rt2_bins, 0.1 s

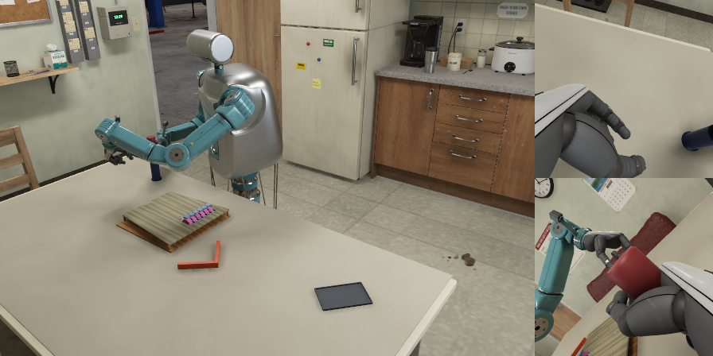R 364 -59 156, -26 97 2, 96 26 -4, 0, tips 34 65 102, 20 39 65, 6 39 65. L 510 35 178, -66 -34 -68, -74 44 50, 14, tips 15 -26 124, 15 -68 125, 7 -44 74. Base. Camera 556 1866 899, -31 -85 -43, -94 35 -3

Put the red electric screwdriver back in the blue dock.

0 128 128 126 128 128 128 255 128 128 128 128 128 128 128 128 128 128 128 128 128 128 128 217 128 128 128 128 128 128 128 128 128 128 128 128
